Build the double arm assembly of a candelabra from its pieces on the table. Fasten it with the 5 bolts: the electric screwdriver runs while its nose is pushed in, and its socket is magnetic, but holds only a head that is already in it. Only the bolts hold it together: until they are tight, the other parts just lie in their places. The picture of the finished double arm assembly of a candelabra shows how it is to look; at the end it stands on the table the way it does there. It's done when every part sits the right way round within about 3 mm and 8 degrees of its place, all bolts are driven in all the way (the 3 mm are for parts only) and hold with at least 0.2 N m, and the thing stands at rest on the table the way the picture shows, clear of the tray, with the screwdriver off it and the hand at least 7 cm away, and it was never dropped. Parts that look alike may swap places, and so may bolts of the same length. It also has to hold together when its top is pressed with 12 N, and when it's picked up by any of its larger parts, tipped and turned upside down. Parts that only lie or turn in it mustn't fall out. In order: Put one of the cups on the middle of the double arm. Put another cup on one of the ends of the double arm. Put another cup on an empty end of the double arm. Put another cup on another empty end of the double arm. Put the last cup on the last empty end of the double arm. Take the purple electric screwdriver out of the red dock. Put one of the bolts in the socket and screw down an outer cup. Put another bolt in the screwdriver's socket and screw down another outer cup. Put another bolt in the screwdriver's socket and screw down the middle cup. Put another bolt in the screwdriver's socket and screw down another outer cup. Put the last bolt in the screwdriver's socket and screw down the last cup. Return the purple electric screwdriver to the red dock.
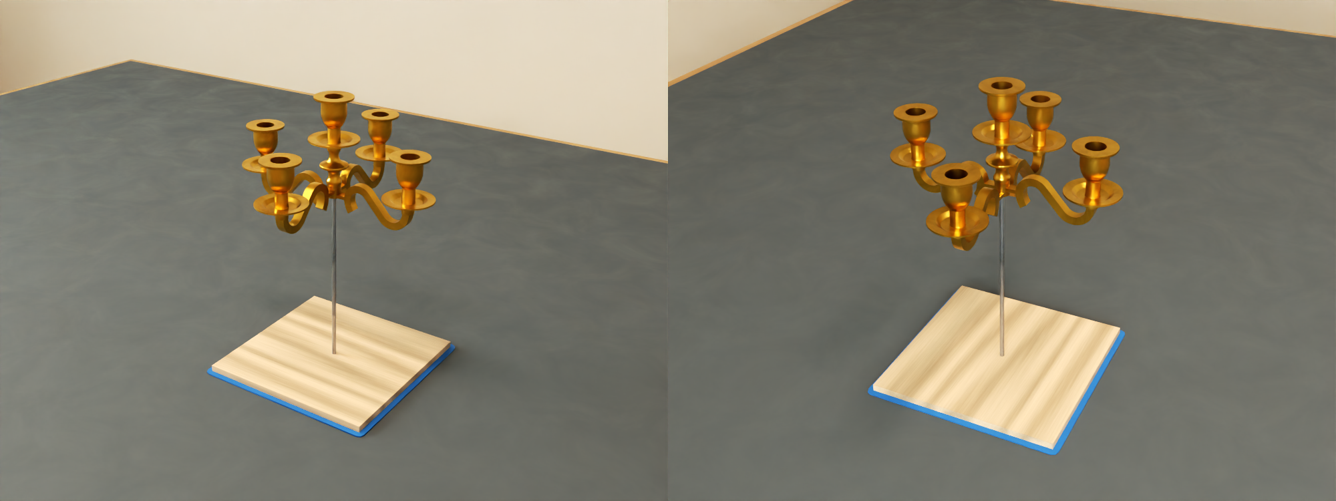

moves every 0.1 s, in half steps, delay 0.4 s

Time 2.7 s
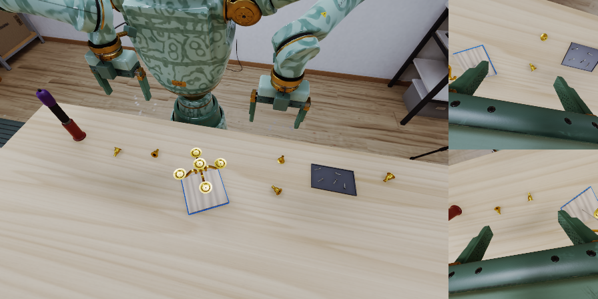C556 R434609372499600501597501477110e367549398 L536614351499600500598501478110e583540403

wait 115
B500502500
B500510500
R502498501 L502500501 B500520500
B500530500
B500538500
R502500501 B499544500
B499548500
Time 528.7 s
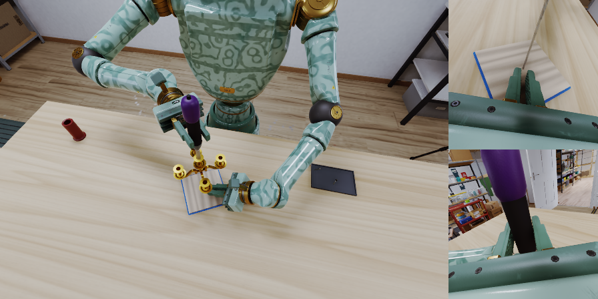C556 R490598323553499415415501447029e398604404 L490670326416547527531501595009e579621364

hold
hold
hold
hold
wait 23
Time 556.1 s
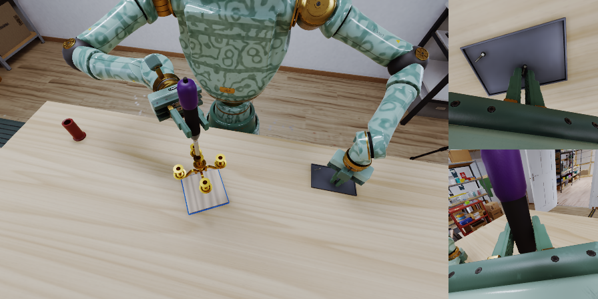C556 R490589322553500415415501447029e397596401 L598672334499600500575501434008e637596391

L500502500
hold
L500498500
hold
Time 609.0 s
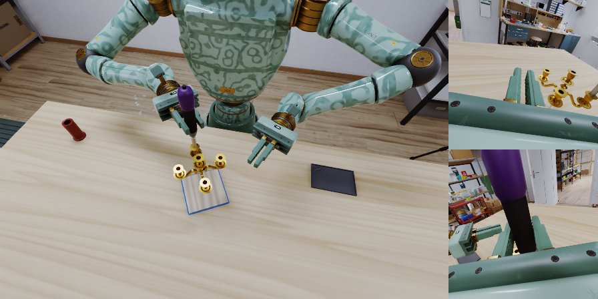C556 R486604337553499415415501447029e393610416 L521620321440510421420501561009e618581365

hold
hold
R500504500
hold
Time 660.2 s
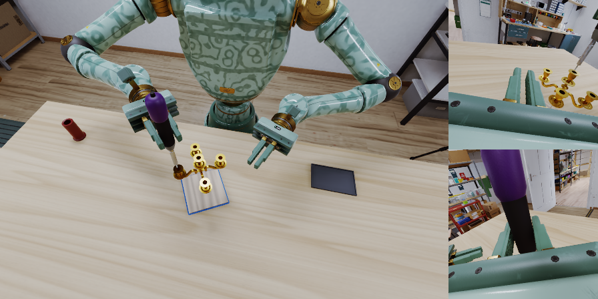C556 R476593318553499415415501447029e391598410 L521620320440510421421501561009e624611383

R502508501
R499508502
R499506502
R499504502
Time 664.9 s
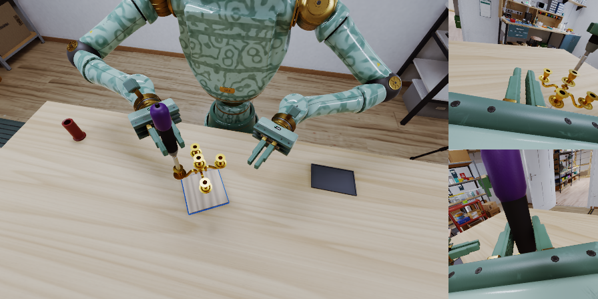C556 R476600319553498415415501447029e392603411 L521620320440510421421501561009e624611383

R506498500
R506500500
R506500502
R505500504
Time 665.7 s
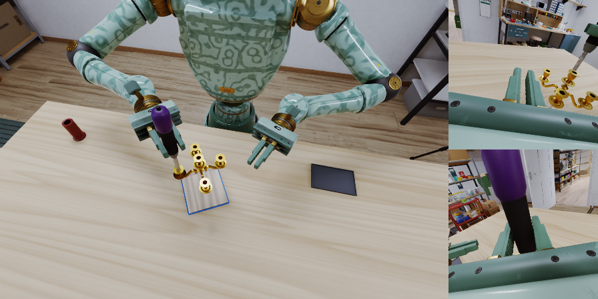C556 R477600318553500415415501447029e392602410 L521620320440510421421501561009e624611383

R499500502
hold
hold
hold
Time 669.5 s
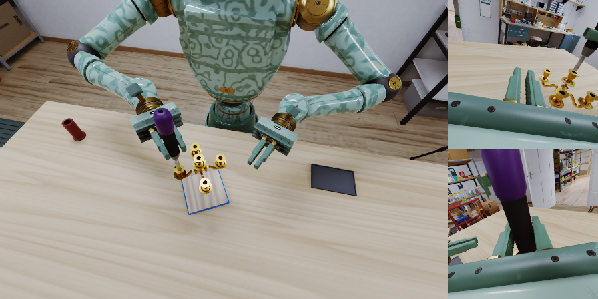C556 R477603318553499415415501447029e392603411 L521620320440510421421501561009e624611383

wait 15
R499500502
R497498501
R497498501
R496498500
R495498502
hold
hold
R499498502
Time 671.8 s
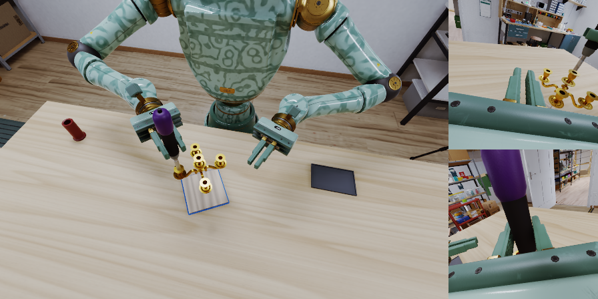C556 R477603318553499415415501447029e392603411 L521620320440510421421501561009e624611383

hold
hold
R502500501
hold
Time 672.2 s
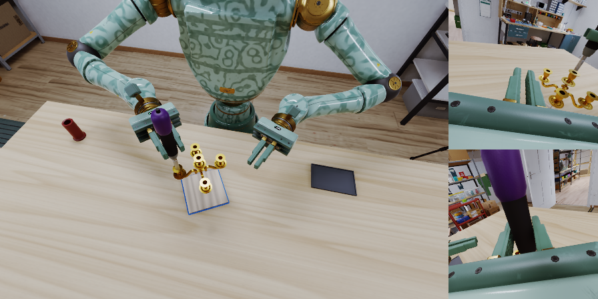C556 R476603318553499415415502447029e391603411 L521620320440510421421501561009e624611383

R502500501
hold
hold
hold
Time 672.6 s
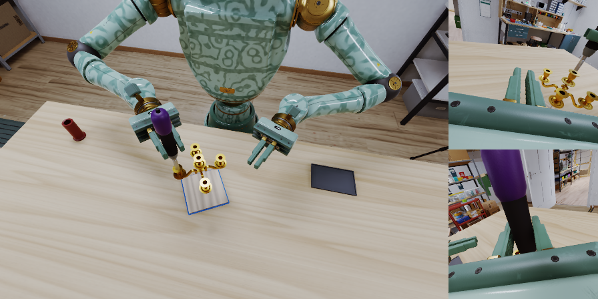C556 R476603318553499415415501447029e391603411 L521620320440510421421501561009e624611383

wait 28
R500502500
R502504501
hold
R500504500
hold
R500504500
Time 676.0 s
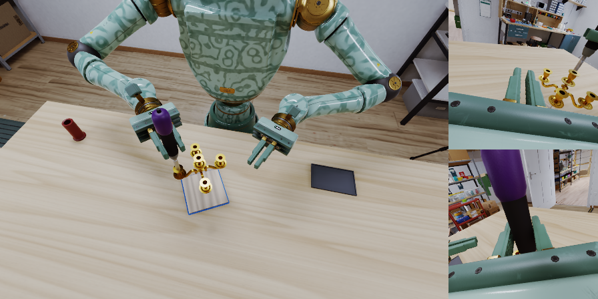C556 R476603318553499415415501447029e392603411 L521620320440510421421501561009e624611383

hold
R500504500
hold
R500504500
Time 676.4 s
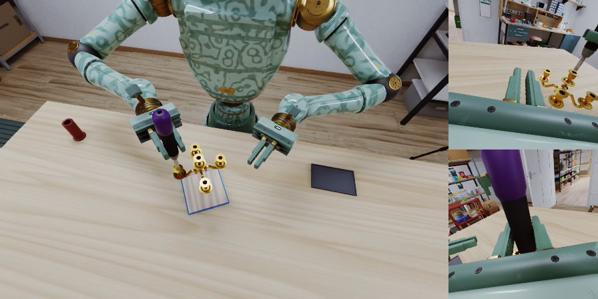C556 R476603318553499415415501447029e392603411 L521620320440510421421501561009e624611383

R500506500
hold
hold
hold
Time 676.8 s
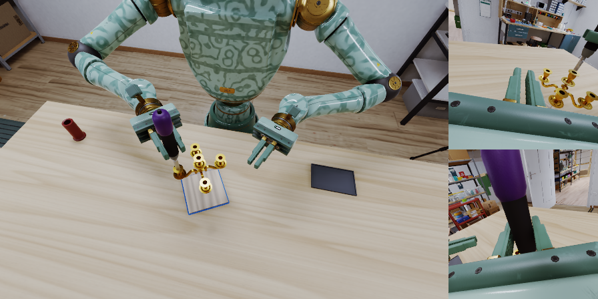C556 R476603318553499415415501447029e392604411 L521620320440510421421501561009e624611383

hold
hold
hold
hold
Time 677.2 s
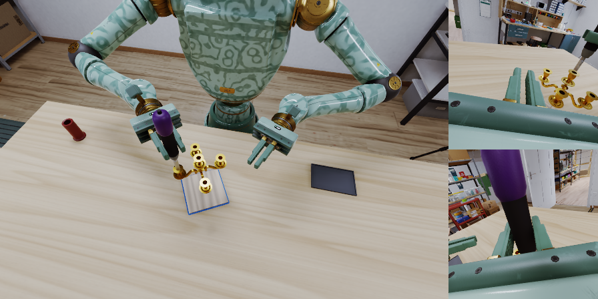C556 R476604318553499415415501447029e392604411 L521620320440510421421501561009e624611383

R500504500
hold
Re500496500
R500504500
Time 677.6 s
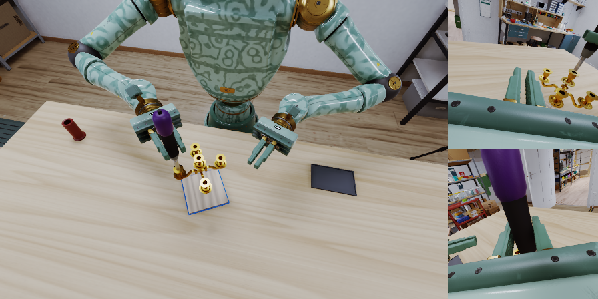C556 R476604318553499415415501447029e392604411 L521620320440510421421501561009e624611383

R500506500
L501500503
L504502512498498499500
L509510525498496499500
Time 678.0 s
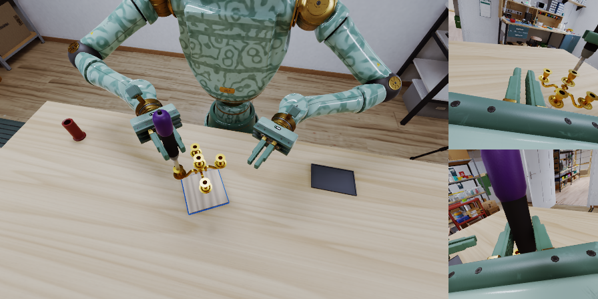C556 R476604318553499415415501447029e392603411 L521620320440510421421501561009e624611383

L505532541498486499500
L498554553499476497500
R500506500 L483572553500468496500
L468580552502464496500
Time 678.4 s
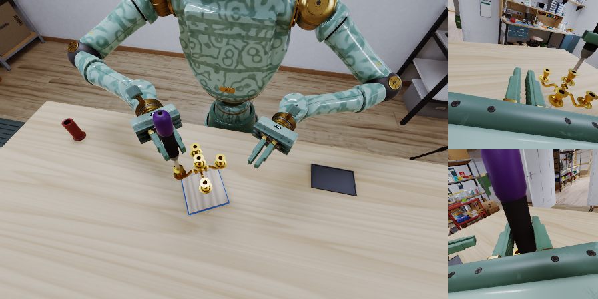C556 R476604318553499415415501447029e392603411 L522620322440509420420502560009e624612385

L450582549509464495500
L437578543515470495500
L427570531524480495500e387566529
R500506500 L422566518531490493500
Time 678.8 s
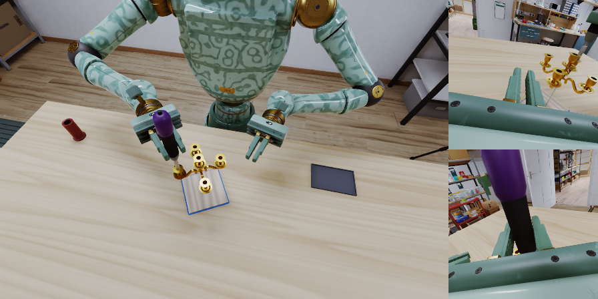C556 R476604318553499415415501447029e392603411 L521630331453510412412503547009e618624390

L418570505536500491500
L420574495536506491500
L433566479529506492500
L451554467522506494500
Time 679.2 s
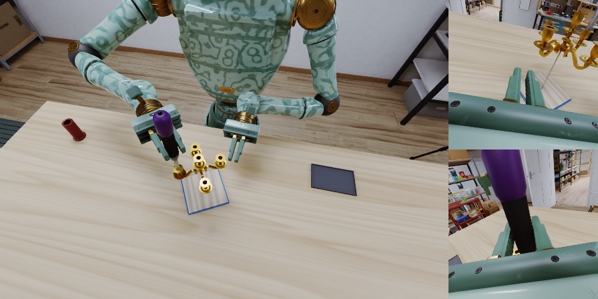C556 R476604318553499415415501447029e392604411 L506649340474524406404503527009e589645399

R500506500 L471536466
L486520471504502500500
L495510481
L498506488
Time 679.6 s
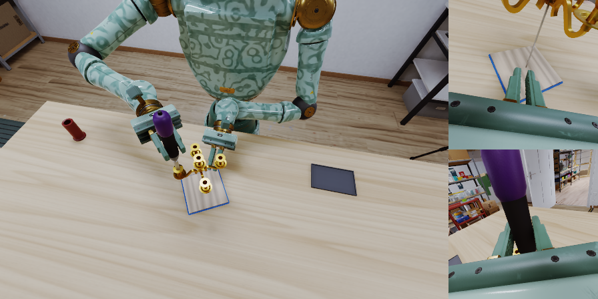C556 R476604318553499415415501447029e392604411 L492662338475544414404502529009e577647398

R500506500 L502506496
L503508499
L502510501
L500508500
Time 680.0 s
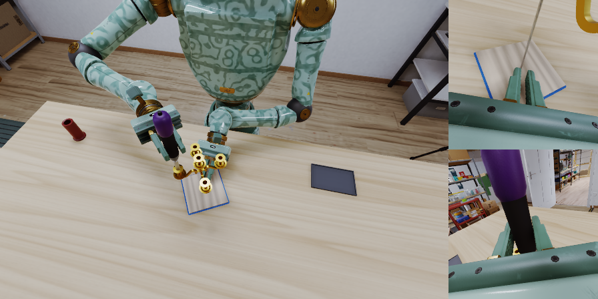C556 R476605318553499415415501447029e392604412 L488668332474549417405502531009e572645394

R500506500 L499508502
L499510502
L502510501
hold
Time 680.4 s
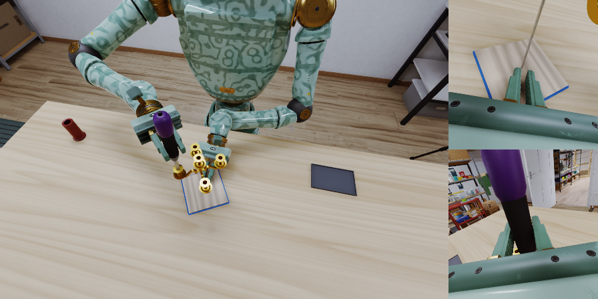C556 R476605318553499415415501447029e392604412 L488669332474549417405502531009e572645393

hold
R500506500 L502512501
hold
hold
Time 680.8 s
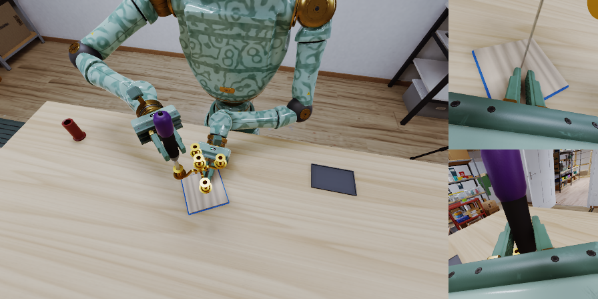C556 R476605319553499415415501447029e392604412 L487670332473548416405501531009e572645393

R501506498
hold
R500506500
hold
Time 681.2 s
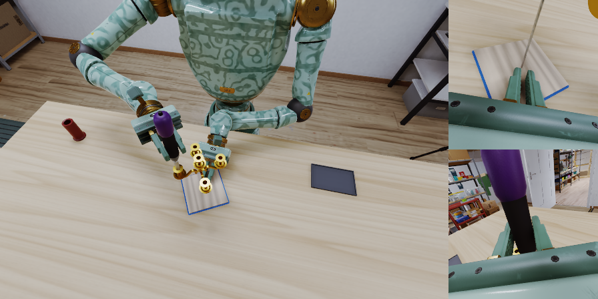C556 R476605319553499415415501447029e392604412 L487670332473548416405501531009e573645394

hold
hold
hold
hold
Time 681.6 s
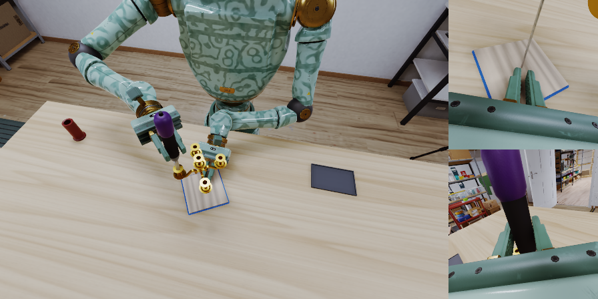C556 R476605319554499416416501446029e392604412 L487670332473548416405501531009e573645394

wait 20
R500508500
hold
R501506498
R499502497
R498498499
R500498500
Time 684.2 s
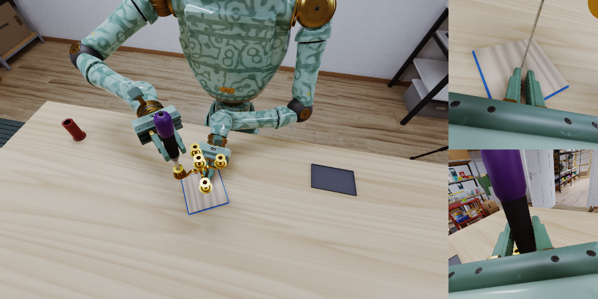C556 R476605319553498415415500447029e392605412 L488670332473548416405501531009e573645394

R500496500
R500490500
R499484502
R501478503
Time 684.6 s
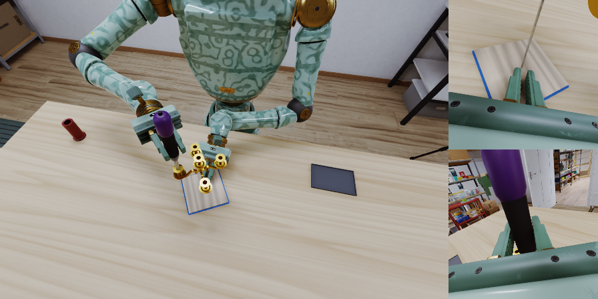C556 R476605319553499415415501447029e392604411 L488670332473548416405501531009e573645394

R502480501
R502480501
R502478501
R502478501
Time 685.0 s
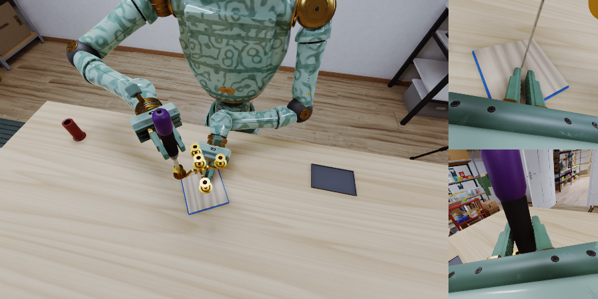C556 R476602319553499415415501447029e391602411 L487670332473548416405501531009e573645394

R501480498
R501484498
R499486497
R500490500
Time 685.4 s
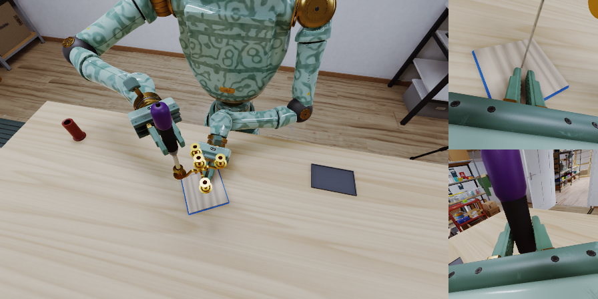C556 R477598319553499415415501447029e391599410 L487670332473548416405501531009e573645393

hold
hold
hold
hold
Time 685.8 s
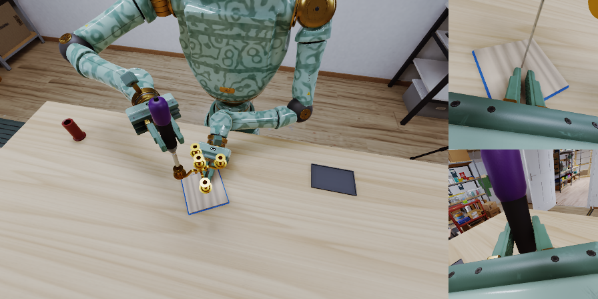C556 R477595318553499415415501447029e390596409 L487670332473548416405501531009e573645394

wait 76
R495492502 L504508502
R484484507 L504504502
R459486520 L504496500
R434494536500502500500 L502488501
R418500548500504500500 L501484509
R414504551500504500500 L505488519
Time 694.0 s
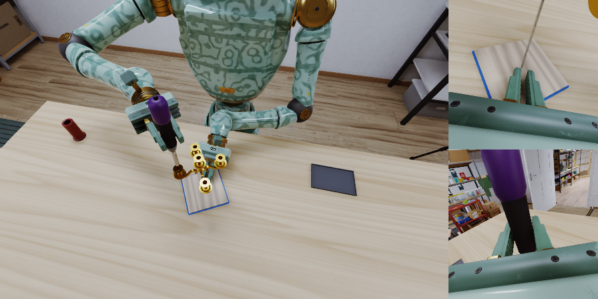C556 R476595319553499415415501447029e390596409 L488670332473548416405501531009e573645394

R412506551500504500500 L522488535
R413508549500506500500 L538484550
R419510545500506500500 L549482544
R425510541498504499500 L553484528
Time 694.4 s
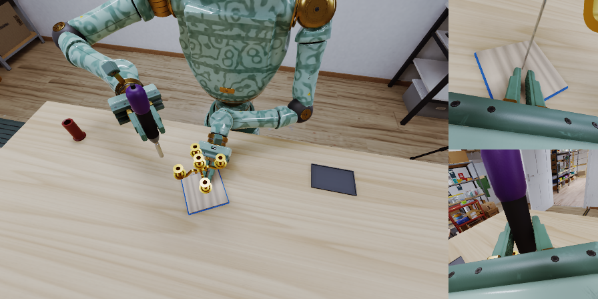C556 R464593325552499414414501448029e382593421 L488668332473549417405501531009e573646394

R431512537498504499500 L553488517
R439512533500504500500 L552490510
R447510530500504500500 L547490506
R452508528500504500500 L544490503
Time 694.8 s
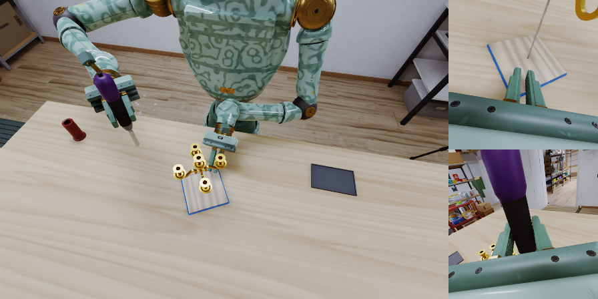C556 R445595335548499413413501452029e376591441 L495665341473549417405501531009e580647399

R447510528500506500500 L547492502
R435510532500506500500 L552492504
R422512537500508500500e531548567 L558490506
R414512542500508500500 L550492505
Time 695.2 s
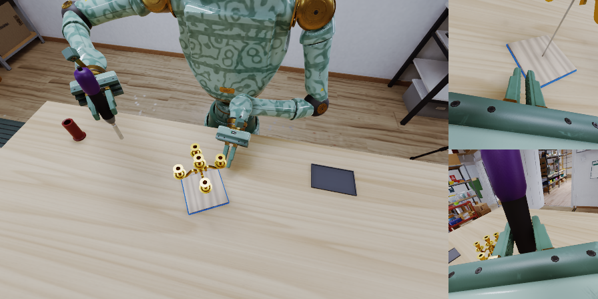C556 R431597343546499411411501454029e376595459 L507662344473549417405501531009e593645402

R410512545500508500500 L536496502
R408514546500508500500 L520498499
R406514550500508500500
R405514554501508498500
